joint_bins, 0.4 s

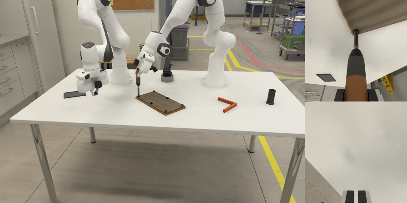R joints -47 22 44 132 -27 35 -41, 580 -369 885, 0 0 -100, -86 51 0, 5. L joints 47 17 12 136 -2 0 -6, 358 -156 935, 20 -44 -88, 91 42 0, 30. Camera 1842 160 1439, -90 -14 -42, -14 99 -3

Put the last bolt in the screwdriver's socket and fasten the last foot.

128 128 128 128 128 128 128 24 126 128 129 129 129 128 127 0
